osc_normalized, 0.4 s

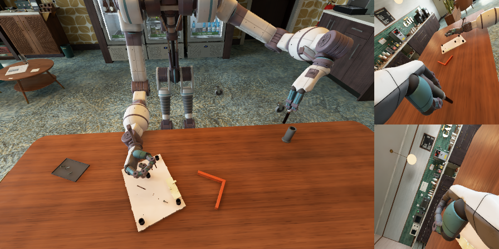R 742 -90 915, 50 84 20, 87 -49 -7, 0, tips 24 51 133, 28 65 134, 9 56 79. L 545 526 1042, 3 5 -100, -65 76 2, 16, tips 20 -33 152, 32 -75 154, 8 -65 154. Base. Camera 1112 38 1487, -73 3 -68, 5 100 -2

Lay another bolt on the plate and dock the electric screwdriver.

[0.000, 0.000, 0.000, 0.000, 0.000, 0.000, 0.99, 0.000, 0.000, 0.000, 0.000, 0.000, 0.000, 0.000, 0.000, 0.000, -0.161, 0.470, -0.074, -0.014, 0.005, 0.093, 0.98, 0.000, 0.000, 0.000, 0.000, 0.000, 0.000, 0.000, 0.000, 0.000, 0.000, 0.000, 0.000]
